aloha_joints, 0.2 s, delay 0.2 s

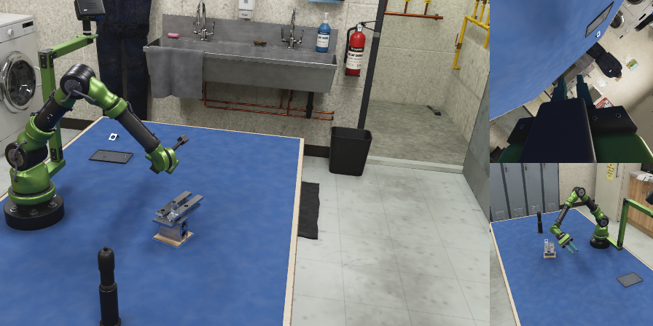R joints 13 34 20 109 29 87 54, 338 206 143, -31 85 -42, -84 -3 54, 22. Camera 770 -1210 832, -10 90 -42, 99 14 6
[0.225, 0.599, 0.341, 1.898, 0.503, 1.510, 0.938, 0.23]

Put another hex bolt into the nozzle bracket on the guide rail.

[-0.122, 0.635, 0.308, 1.801, 0.296, 1.411, 1.283, 0.23]
